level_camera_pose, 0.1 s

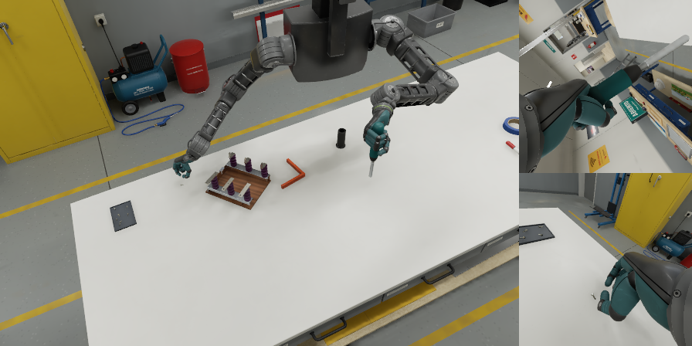R -471 1305 1273, -13 95 -29, -80 7 59, 3, tips 18 34 107, 18 60 108, 6 43 74, -10 40 66. L 320 832 873, 34 10 -94, 94 -7 33, 0, tips 36 -62 103, 20 -35 71, 6 -34 71, -9 -31 65. Base. Camera 1340, -6 71 70, 100 8 0
R382826568487595471420507559003t500500500i500500500m500500500r500500500 L580708468534510406594493533000t500500500i500500500m500500500r500500500 B500500500

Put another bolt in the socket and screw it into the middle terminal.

R383827568480594473423501563003m500500499r500501499 Lt499498499i501491485m500489485r499489490
